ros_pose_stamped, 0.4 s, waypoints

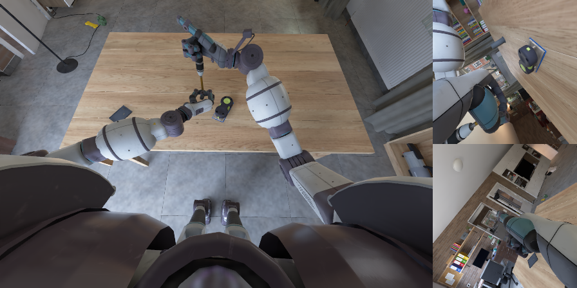R 556 156 1159, -57 82 6, 82 57 -2, 0, tips 86 116 98, 31 48 81, 7 45 74. L 608 96 941, 99 8 -9, -7 99 10, 0, tips 24 -50 133, 28 -65 135, 9 -55 83. Base. Camera 109 3 1504, 36 2 -93, 6 -100 0
right_pose: {position: {x: 0.5562, y: 0.1557, z: 1.1593}, orientation: {x: -0.322, y: -0.604, z: -0.332, w: 0.649}}
right_gripper: {position: 0.0000}
right_thumb: {thumb_x: 0.0857, thumb_y: 0.1163, thumb_z: 0.0983}
right_index: {index_x: 0.0313, index_y: 0.0475, index_z: 0.0806}
right_middle: {middle_x: 0.0069, middle_y: 0.0450, middle_z: 0.0739}
left_pose: {position: {x: 0.6078, y: 0.0964, z: 0.9409}, orientation: {x: 0.008, y: 0.739, z: 0.059, w: 0.671}}
left_gripper: {position: 0.0000}
left_thumb: {thumb_x: 0.0241, thumb_y: -0.0500, thumb_z: 0.1331}
left_index: {index_x: 0.0277, index_y: -0.0654, index_z: 0.1352}
left_middle: {middle_x: 0.0090, middle_y: -0.0549, middle_z: 0.0825}
base: {forward: 0.0000, left: 0.0000, turn_left: 0.000}

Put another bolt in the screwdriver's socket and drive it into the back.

right_pose: {position: {x: 0.5559, y: 0.1556, z: 1.1597}, orientation: {x: -0.323, y: -0.606, z: -0.331, w: 0.647}}
right_thumb: {thumb_x: 0.0833, thumb_y: 0.1180, thumb_z: 0.0988}
right_index: {index_x: 0.0323, index_y: 0.0493, index_z: 0.0778}
right_middle: {middle_x: 0.0071, middle_y: 0.0481, middle_z: 0.0692}
left_pose: {position: {x: 0.6079, y: 0.0963, z: 0.9443}, orientation: {x: 0.008, y: 0.739, z: 0.059, w: 0.671}}
left_thumb: {thumb_x: 0.0247, thumb_y: -0.0532, thumb_z: 0.1310}
left_index: {index_x: 0.0280, index_y: -0.0642, index_z: 0.1342}
left_middle: {middle_x: 0.0090, middle_y: -0.0549, middle_z: 0.0826}
